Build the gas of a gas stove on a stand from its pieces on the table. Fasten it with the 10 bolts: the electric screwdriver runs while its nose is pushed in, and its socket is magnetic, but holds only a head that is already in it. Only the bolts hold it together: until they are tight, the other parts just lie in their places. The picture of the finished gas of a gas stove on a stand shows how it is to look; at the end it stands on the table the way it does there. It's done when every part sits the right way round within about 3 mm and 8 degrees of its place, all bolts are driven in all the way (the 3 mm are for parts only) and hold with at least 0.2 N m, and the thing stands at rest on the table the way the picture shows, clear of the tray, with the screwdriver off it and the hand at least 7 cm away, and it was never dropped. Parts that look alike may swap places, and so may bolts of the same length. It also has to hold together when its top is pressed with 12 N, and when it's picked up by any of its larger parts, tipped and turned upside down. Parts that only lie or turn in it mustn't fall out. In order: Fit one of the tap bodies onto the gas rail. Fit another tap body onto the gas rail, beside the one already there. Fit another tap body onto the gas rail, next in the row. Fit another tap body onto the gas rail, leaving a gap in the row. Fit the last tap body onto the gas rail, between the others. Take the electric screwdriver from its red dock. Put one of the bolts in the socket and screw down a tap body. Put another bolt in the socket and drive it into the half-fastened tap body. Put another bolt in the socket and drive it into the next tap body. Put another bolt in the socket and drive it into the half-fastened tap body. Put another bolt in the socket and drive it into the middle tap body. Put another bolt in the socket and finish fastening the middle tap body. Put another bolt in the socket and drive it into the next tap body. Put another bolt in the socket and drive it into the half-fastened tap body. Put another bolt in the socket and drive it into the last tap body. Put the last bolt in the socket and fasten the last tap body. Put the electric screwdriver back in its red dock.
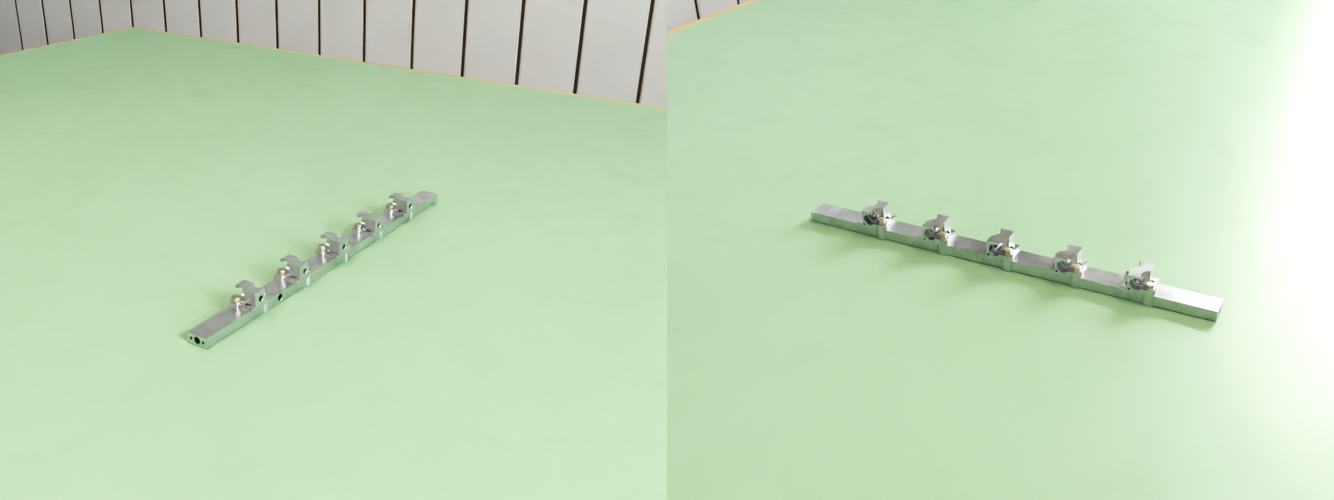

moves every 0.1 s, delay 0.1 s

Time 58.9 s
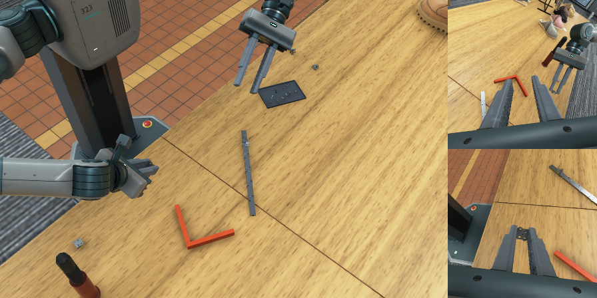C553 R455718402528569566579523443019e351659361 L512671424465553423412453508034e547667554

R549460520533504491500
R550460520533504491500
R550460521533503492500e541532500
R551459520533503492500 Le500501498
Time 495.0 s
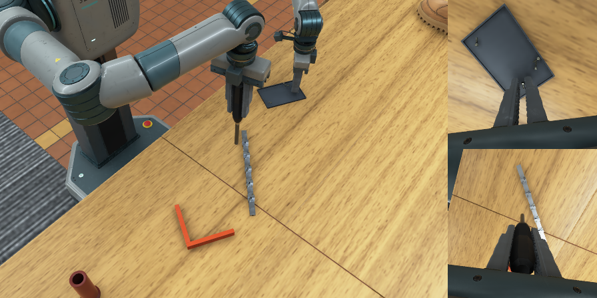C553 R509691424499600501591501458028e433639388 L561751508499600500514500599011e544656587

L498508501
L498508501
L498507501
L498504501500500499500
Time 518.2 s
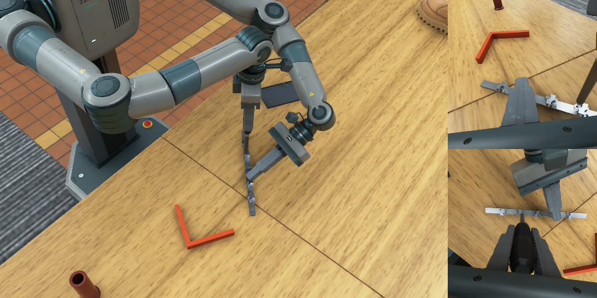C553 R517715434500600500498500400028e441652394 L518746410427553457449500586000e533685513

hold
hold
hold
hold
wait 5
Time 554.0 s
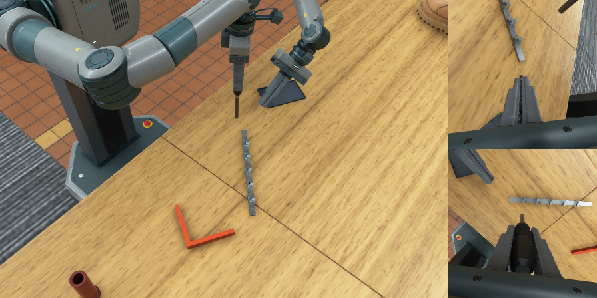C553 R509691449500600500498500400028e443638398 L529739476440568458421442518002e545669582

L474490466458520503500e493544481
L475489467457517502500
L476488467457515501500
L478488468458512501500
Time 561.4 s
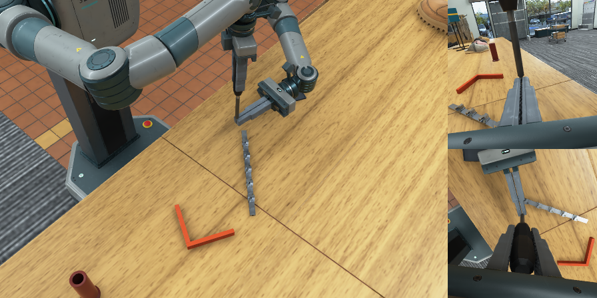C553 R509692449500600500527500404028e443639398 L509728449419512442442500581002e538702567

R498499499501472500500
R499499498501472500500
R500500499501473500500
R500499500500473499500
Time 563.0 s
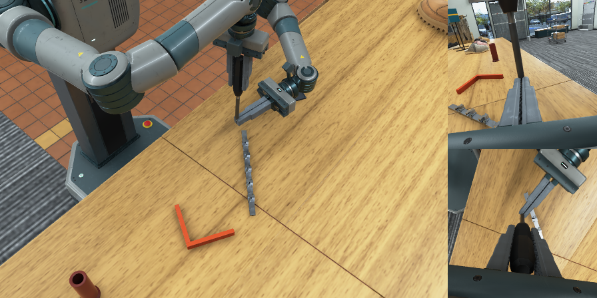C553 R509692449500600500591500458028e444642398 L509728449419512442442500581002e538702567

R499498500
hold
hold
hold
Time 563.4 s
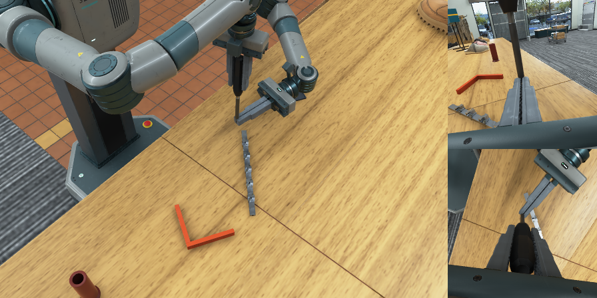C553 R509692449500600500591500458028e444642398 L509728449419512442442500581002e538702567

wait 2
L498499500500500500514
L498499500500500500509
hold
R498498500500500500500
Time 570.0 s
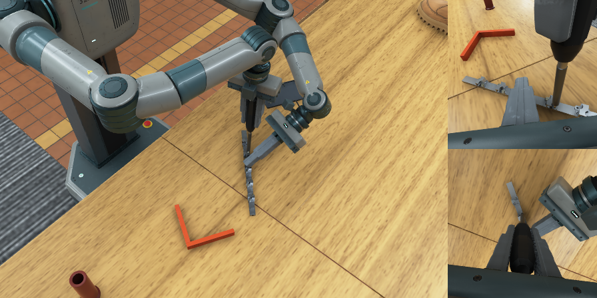C553 R519716437500600501591501458028e444655397 L517746422426552457449500586000e537690529

hold
hold
hold
hold
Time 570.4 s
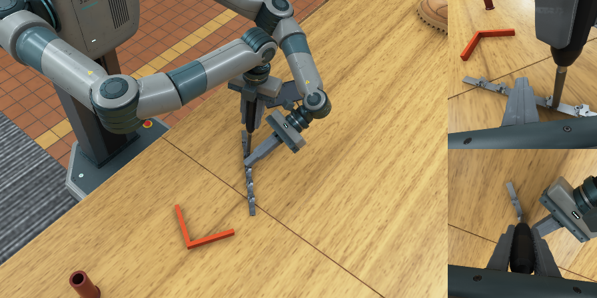C553 R519717437499600501591501458028e444656397 L517746422426552457449500586000e537690529

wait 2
R498500500
R499502500
R499505500
R499506500
R499506500
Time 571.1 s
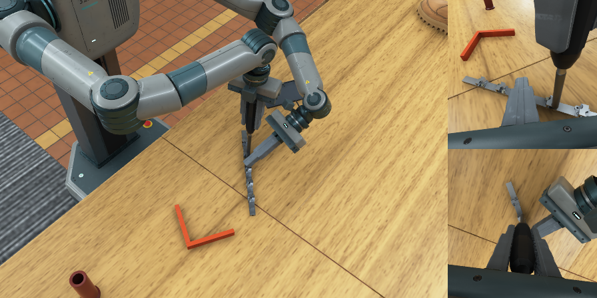C553 R519719437499600501591501458028e444656397 L517746422426552457449500586000e537690529

R499506500
R500506500
hold
hold
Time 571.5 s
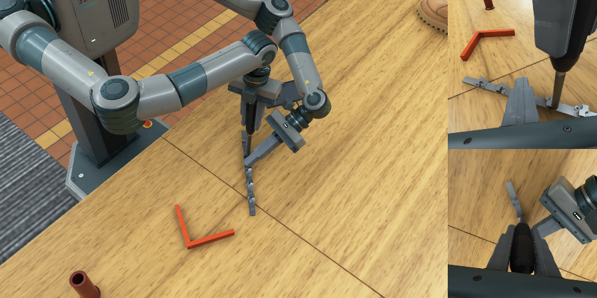C553 R519719437499600501591501458028e444657397 L516746422426552457449500586000e537690529

hold
hold
R498504501
L500500500
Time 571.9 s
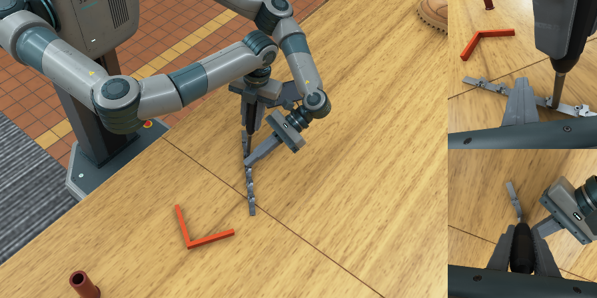C553 R519720437499600501591501458028e445657398 L516746422426552457449500586000e537690529

R498504500 L502502501
L502504501
L501504502
L500504501
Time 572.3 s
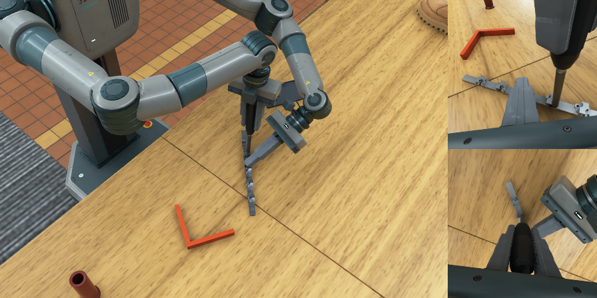C553 R519720437499600501591501458028e444657397 L517747422426552457450500586000e537691529

L500504501
R500504500 L499504501
L499504501
L499505501
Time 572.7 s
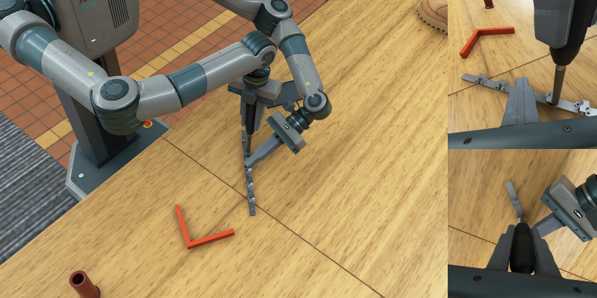C553 R519720437499600501591501458028e444657397 L517748422426552457450500586000e537692528

L499506501
R499503500 L499507501
hold
hold
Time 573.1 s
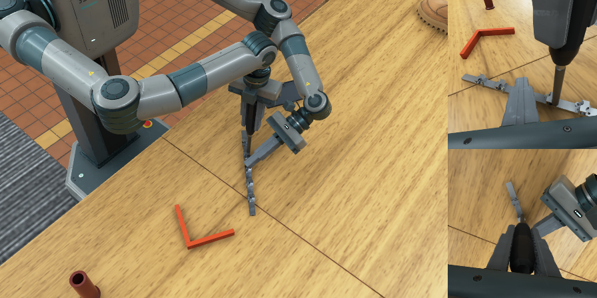C553 R519720437499600501591501458028e445657397 L517748422426551457449500586000e537692528

R499504500
hold
hold
hold
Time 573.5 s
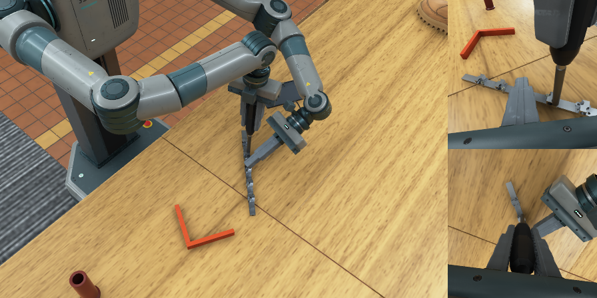C553 R519720438499600501591501458028e444657397 L517748422426551456449500586000e537692528

hold
hold
hold
hold
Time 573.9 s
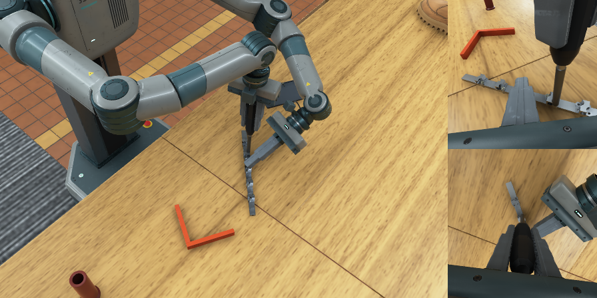C553 R519720437499600501591501458028e444657397 L517748422426551456449500586000e537692528

R499504500
hold
hold
hold
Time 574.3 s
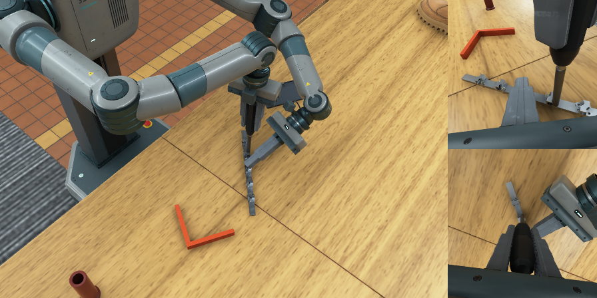C553 R519720437499600501591501458028e444657397 L517748422426551456449500586000e537692528

R499503500
hold
hold
hold
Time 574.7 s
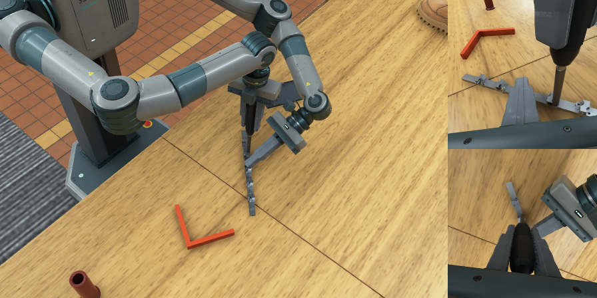C553 R519720438499600501591501458028e444657397 L517748422426551456449500586000e537692528

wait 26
R499502500
R499500500
R499498500
R499496500
R499495500
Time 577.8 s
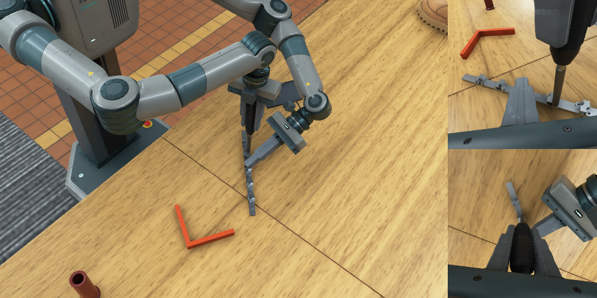C553 R519720438499600501591501458028e444657397 L517748422426551456449500586000e537692528

R499494500
R499492500
R500490500
R499489501 L498506502
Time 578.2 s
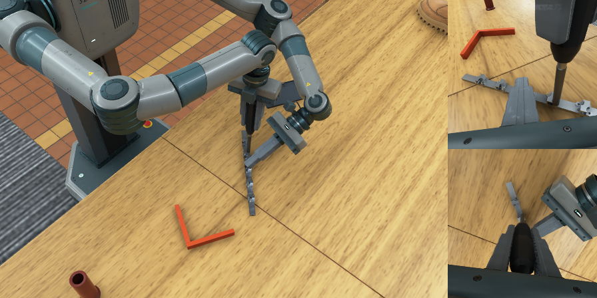C553 R519719438499600501591501458028e444657397 L517748422426551457450500586000e537692528

R499486501 L498503502
R497481502 L498498502
R492474503 L498491503501500498500
R485469505 L499483506500501496500
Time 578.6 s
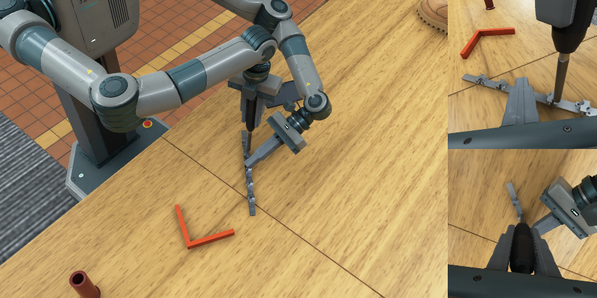C553 R519715438500600501591501458028e444655397 L517748422426551457449500586000e537692529

R476466507 L504476513498504493500
R470464509 L509476525495508487514
R470462507 L515483540492514481507e516473531
R475462502 L519489553489519475500
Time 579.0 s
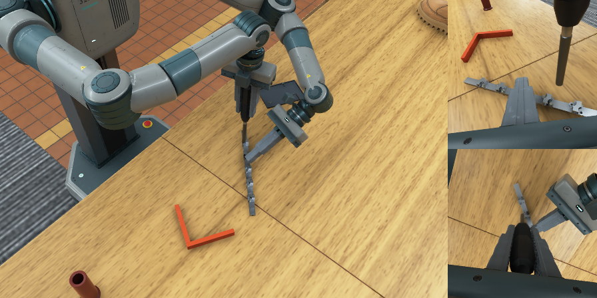C553 R514706439500600501591500458028e442649395 L518743425428556458452504588010e540687533

R482464496500501501500 L524497565488523470500
R490468491 L528501572487527468504
R496476488 L529504576488530467500
R499483489 L528506577490532467503e507476554
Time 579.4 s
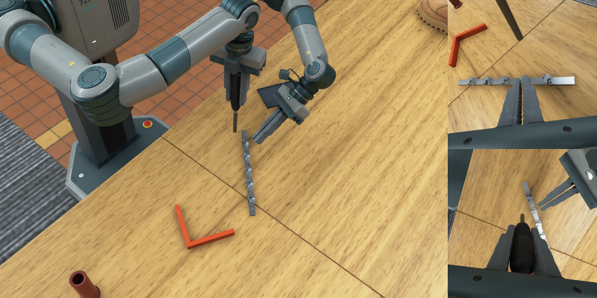C553 R508696439500600501591501458028e438643392 L525740443438570465476526594006e545679548

L528505576492534468500
L529504575493535469500
R499497498 L529502574495536470500
L529501574497537471500
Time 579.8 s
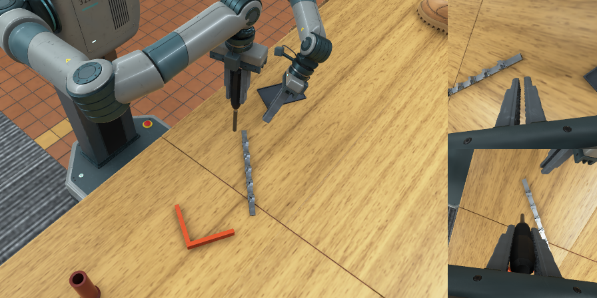C553 R508692437499600501591501457028e437641392 L534742466455586475519537591008e547672566

L529500574499538472500e496481545
Re501498500 L529501575502539474500
L530503574504539475500e492484542
L529505571506538478500
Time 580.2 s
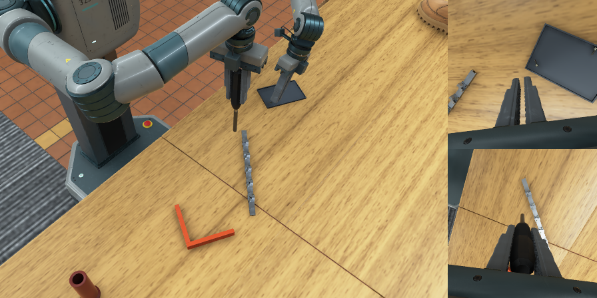C553 R508692436499600501590501457028e437641392 L543743489476596486562526574008e545666581

L525509562506533481500
L521512551506527485500
L514515535504518489500
L508517522503511493500
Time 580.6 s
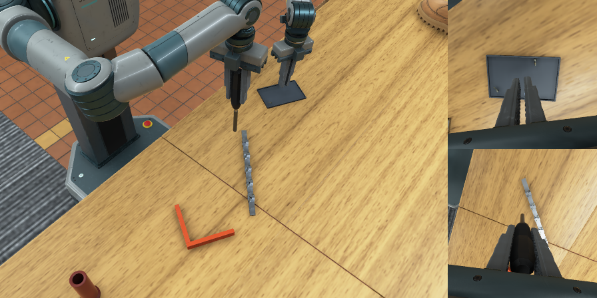C553 R508692436499600501591501458028e437640392 L551745509494600497588507547008e542663593

R498498500 L504515512
L501511505
L500506502
hold
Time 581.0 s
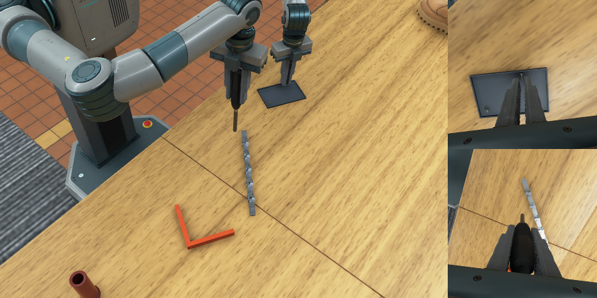C553 R508692436499600501591501457028e437640392 L553750514500600500592500538008e541665596

hold
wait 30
L499499500500501500500
L498501500
L498503499
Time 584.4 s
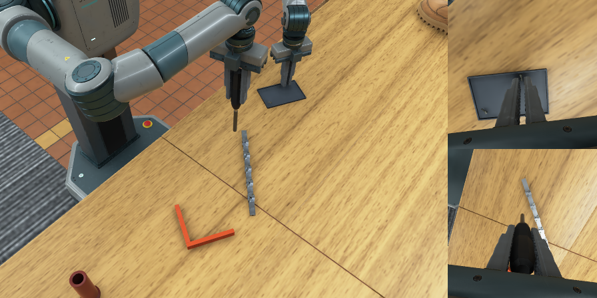C553 R508692436499600501591501457028e437640392 L554751514500600500592500538008e541665596

L499506499
L500508498500501500500
L500508498
hold
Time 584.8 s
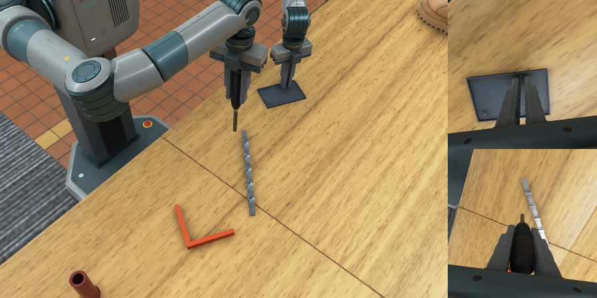C553 R508692436499600501591501457028e437640392 L554753514500600500593500537008e541666596

hold
L499500500
L499499500500500500492
hold
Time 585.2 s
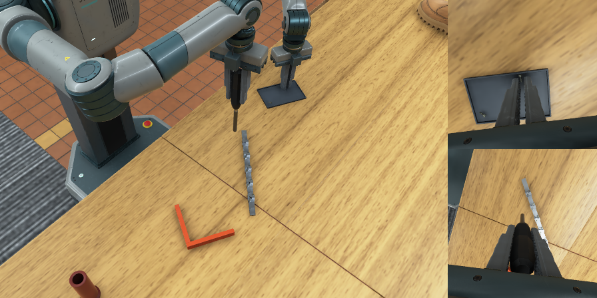C553 R508692436499600501591501457028e437640392 L554755514500600500593500537008e541666595

hold
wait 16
L499497500
L499495500
L499489499
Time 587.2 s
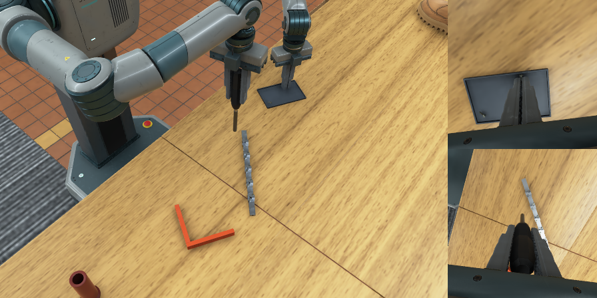C553 R508692436499600501591501457028e437640392 L554754514499600500593501537002e541666595

L499482498
R498498501 L497477494499497502500
L494475489497493505500
L488477481496487509500
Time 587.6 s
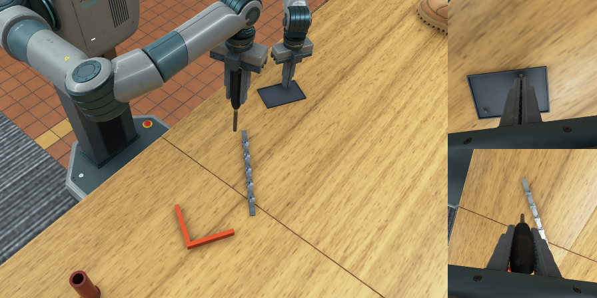C553 R508692436499600501591501457028e437640392 L554751513499600500593501537002e541665595

L482480472494481514500
L477485464493476518500e505501485
L473489458492472521500
L471491455492470524500
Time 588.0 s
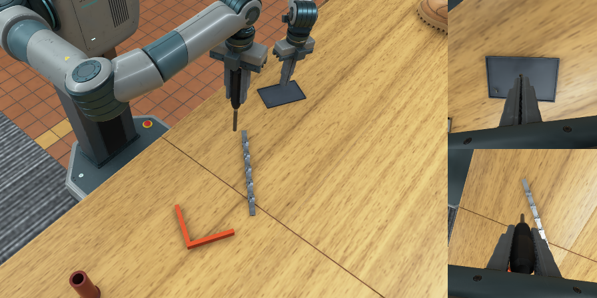C553 R508692437499600501591501457028e437640392 L550745506488599493584514552002e542664593

L471492453493469526500
L471493453495469528500
L471492452497470529500
L470492453499471530500
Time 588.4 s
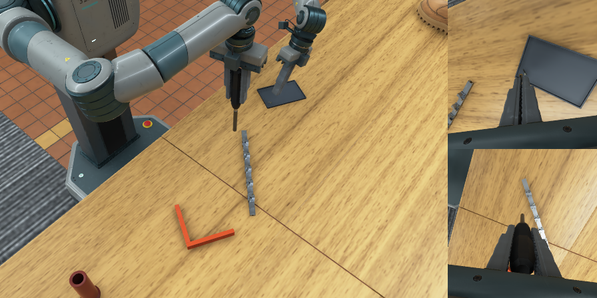C553 R508692437499600501591501457028e437641392 L542742492467592479557537573002e543667588

L470491453500472531500e502519477
L471491454501473532500
L472490454502475533500
L473490454504476534500
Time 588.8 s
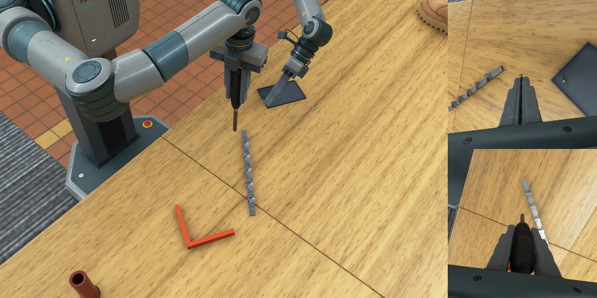C553 R508692437499600501591501458028e437640392 L533740478448578465519550584002e544673582

L473489454505478535500
L474488454507480536500e498527469
L473487455508482537500
L473487455509484538500
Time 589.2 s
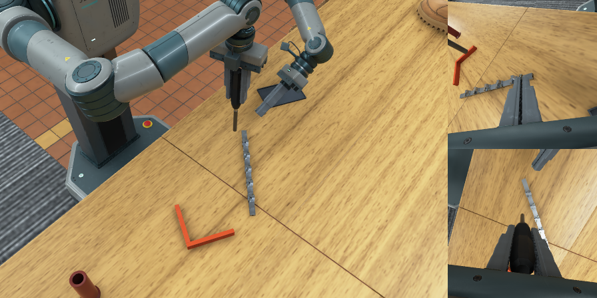C553 R508692437499600501591501457028e437640392 L526738464432558454480546587002e544680574

L473488456510486538500
L474487457510488537500
L474486459509490535500
L476487464508492529500e491525470
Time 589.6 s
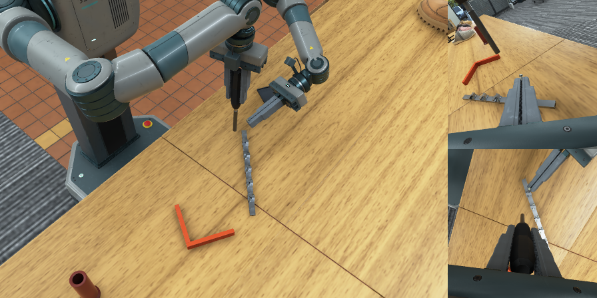C553 R508692437499600501591501457028e437641392 L518734450422533447452523585002e542689563

L479488470506494523500
L484491478504496516500
L487493485
L492495492
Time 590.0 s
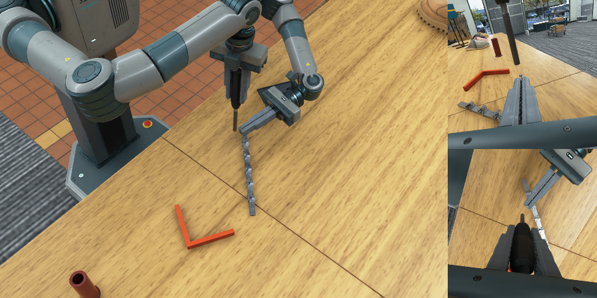C553 R508692437499600501591501458028e437641392 L512731440419515443443502582002e540696556

hold
hold
hold
hold
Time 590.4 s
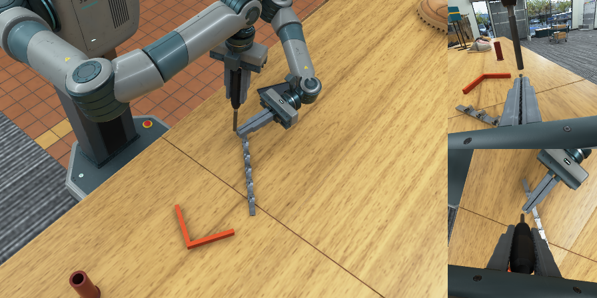C553 R508692437499600501591501457028e437641392 L510730438419512442442500581002e540697555

L498499500
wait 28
L496498498500500501500
L492497495499500502500
L491496494
L492496496
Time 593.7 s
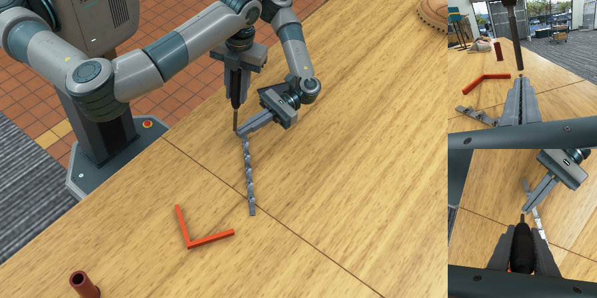C553 R508692437499600501591501457028e437641392 L510730438419511442442499581002e539697555

L495496498
hold
hold
L499498500
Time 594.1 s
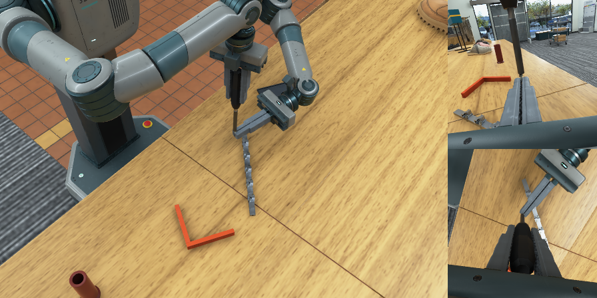C553 R508692437499600501591501457028e437641392 L508729437419510442442499581002e539698554

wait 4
R498499499
R498500499
R498501500
R499501500
R500501499
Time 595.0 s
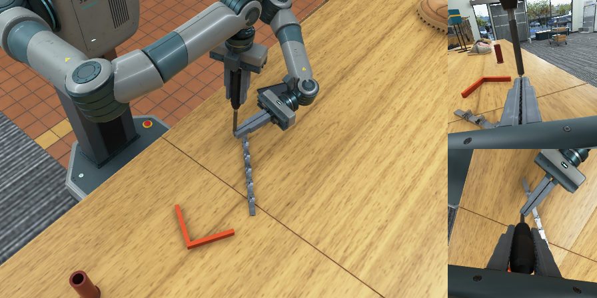C553 R508692436499600501591501457028e437641392 L508729437419510442442499581002e539698554

hold
R499500501
hold
R500499501
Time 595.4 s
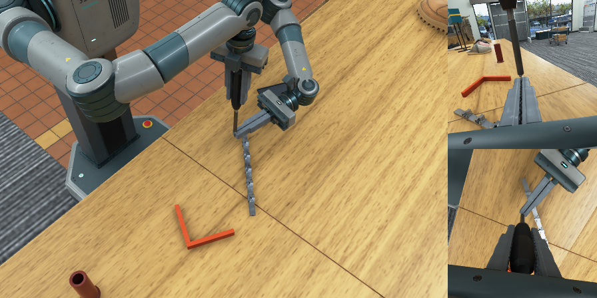C553 R508692436499600501590501457028e438641392 L508729437419511442442499581002e539698554

hold
R500499501
R499500501500504499500
R498499500500511499500
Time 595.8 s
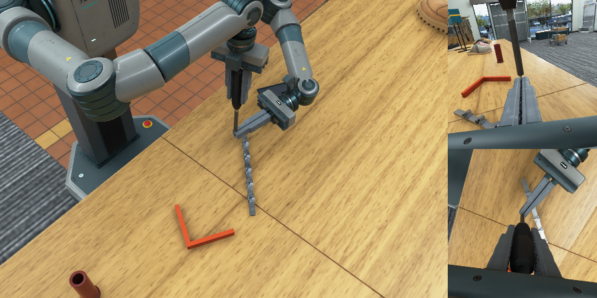C553 R509692437499600501590501457028e438641392 L508729437419510442442499581002e539698554

R498498500500519499500
R499499500500524500500
R499499501500526500500
R498499501500527500500
